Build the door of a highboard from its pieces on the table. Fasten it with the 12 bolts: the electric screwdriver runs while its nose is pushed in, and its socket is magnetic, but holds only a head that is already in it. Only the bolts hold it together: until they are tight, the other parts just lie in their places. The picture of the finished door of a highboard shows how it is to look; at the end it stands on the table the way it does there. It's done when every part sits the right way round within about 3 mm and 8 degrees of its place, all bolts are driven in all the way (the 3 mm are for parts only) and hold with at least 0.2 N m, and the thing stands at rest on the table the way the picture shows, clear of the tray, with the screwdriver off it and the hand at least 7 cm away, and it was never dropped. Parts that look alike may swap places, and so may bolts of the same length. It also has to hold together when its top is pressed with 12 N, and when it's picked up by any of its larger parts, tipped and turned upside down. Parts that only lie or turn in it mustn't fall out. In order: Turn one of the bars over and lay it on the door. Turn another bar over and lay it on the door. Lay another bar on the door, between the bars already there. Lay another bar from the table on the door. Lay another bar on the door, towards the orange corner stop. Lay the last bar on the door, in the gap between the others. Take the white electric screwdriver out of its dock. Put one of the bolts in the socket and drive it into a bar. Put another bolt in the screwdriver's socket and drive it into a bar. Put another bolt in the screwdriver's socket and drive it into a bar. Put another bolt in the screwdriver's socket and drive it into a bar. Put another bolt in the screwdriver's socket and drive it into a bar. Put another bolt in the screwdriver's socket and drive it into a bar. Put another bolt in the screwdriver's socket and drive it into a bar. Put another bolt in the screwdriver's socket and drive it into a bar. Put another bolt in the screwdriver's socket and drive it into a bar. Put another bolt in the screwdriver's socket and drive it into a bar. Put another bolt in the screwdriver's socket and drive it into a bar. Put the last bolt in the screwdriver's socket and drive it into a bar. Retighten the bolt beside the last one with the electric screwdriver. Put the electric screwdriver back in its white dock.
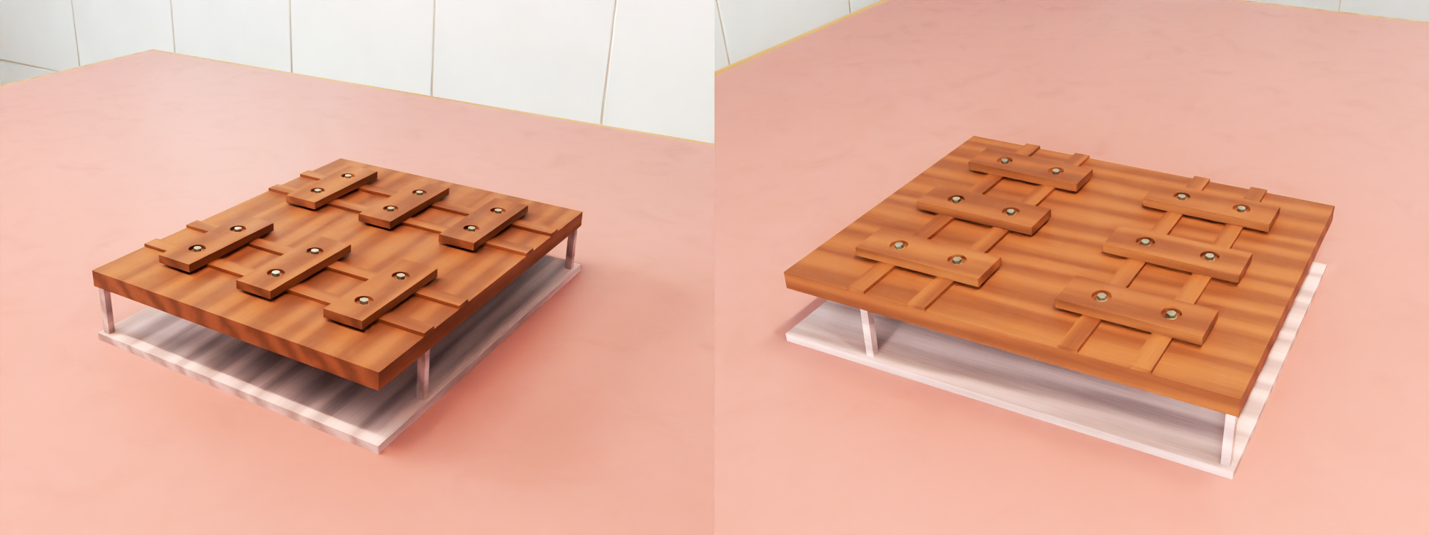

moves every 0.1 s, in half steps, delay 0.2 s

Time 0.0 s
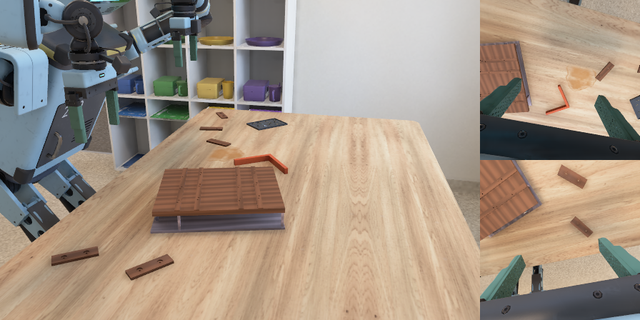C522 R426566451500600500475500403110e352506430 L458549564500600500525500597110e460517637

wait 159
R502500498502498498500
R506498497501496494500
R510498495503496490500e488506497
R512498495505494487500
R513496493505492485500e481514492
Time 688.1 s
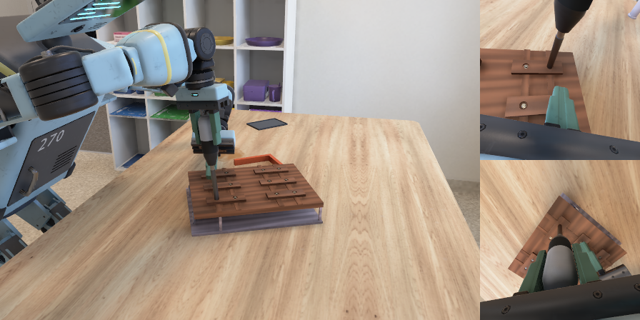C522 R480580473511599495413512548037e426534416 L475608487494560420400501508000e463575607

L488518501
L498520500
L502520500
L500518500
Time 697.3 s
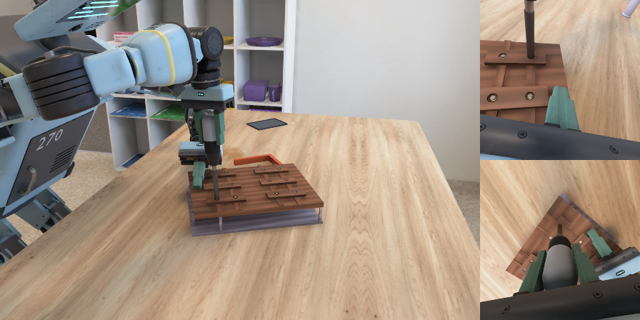C522 R482580472507600497412507548037e427535418 L470615486495555417400503508000e461580608

hold
R523502486
R525502485500502498500
R525502485500502500500
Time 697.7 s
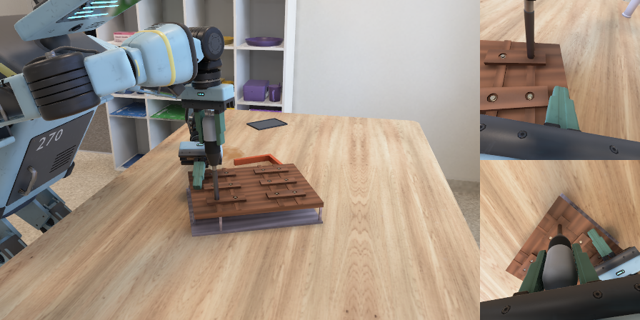C522 R482579472506600497412507548037e427535418 L470615486495555417400503508000e461580608

R527502485
R527502485
R527502485498504500500
R528502483
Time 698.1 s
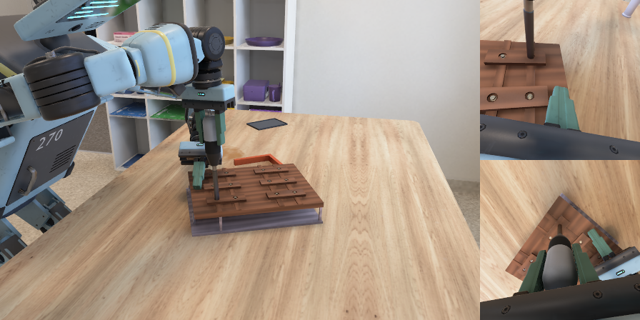C522 R482579472506600498412506548037e427536418 L470615486495555417400503508000e461580608

hold
R528502483498502500500
hold
hold
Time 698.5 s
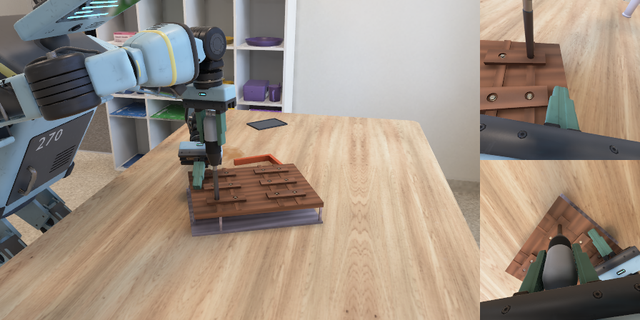C522 R483579472505600498412505548037e428536418 L470615486495555417400503508000e461580608

hold
hold
hold
R526502483498504500500
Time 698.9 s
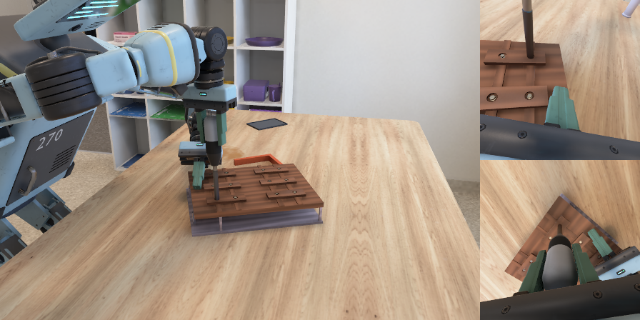C522 R483579472504600498412505547037e428536419 L470615486495555417400503508000e461580608

R528502483500504500500
R528502481
R528502481
R528502481
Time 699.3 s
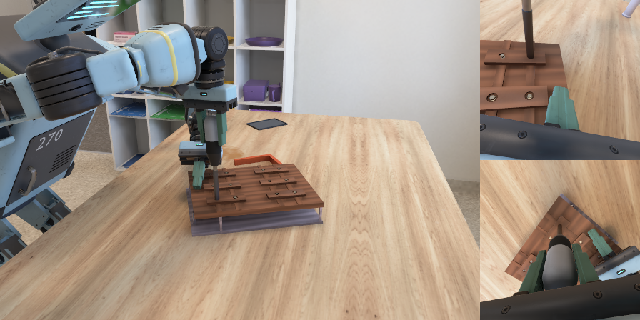C522 R483579472504600498412504548037e428536419 L470615486495555417400503508000e461580608

R530502481500504500500
hold
hold
hold
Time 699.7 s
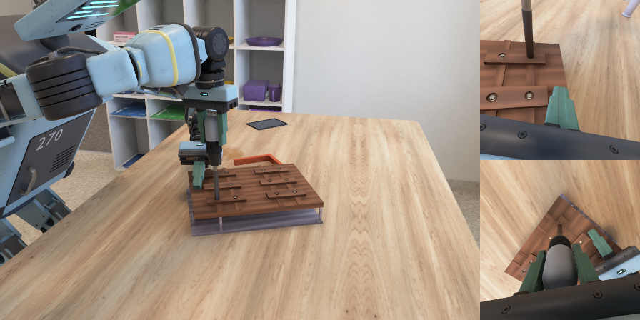C522 R483579472503600498412504548037e428536419 L470615486495555417400503508000e461580608

hold
hold
hold
hold
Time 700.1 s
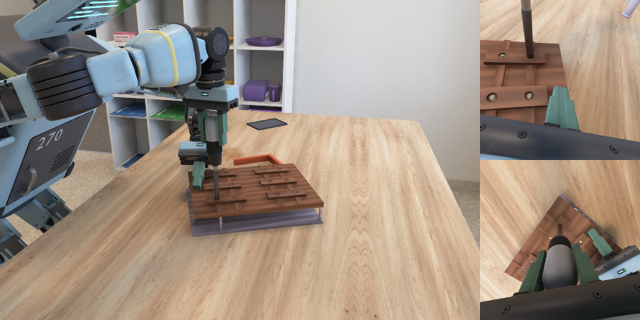C522 R483579472503600498412504548037e428536419 L470615486495555417400503508000e461580608

R528502481
hold
hold
hold
